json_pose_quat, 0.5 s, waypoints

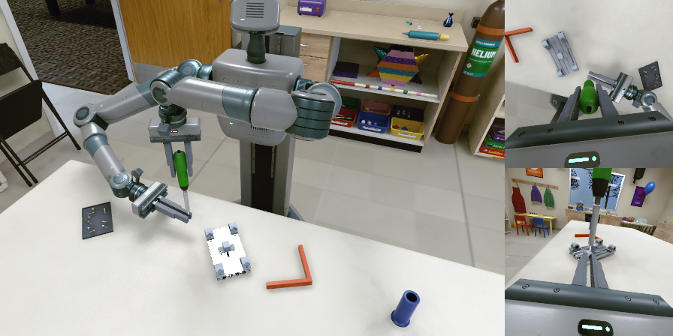R 486 -81 68, 9 98 -15, 100 -9 -1, 8. L 486 -71 260, 0 0 -100, 43 -90 0, 36. Base. Camera 1135 379 889, -73 -27 -63, -35 94 1
{"right": {"position": [0.486, -0.081, 0.068], "rotation": [0.441, -0.561, -0.511, -0.478], "gripper": 0.008}, "left": {"position": [0.486, -0.071, 0.260], "rotation": [0.002, 0.976, 0.220, 0.000], "gripper": 0.036}, "base": [0.000, 0.000, 0.000]}

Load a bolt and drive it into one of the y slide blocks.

{"right": {"position": [0.513, 0.012, 0.079], "rotation": [0.407, -0.570, -0.593, -0.397], "gripper": 0.009}, "left": {"position": [0.463, 0.047, 0.243], "rotation": [0.003, 0.976, 0.219, 0.000], "gripper": 0.026}}
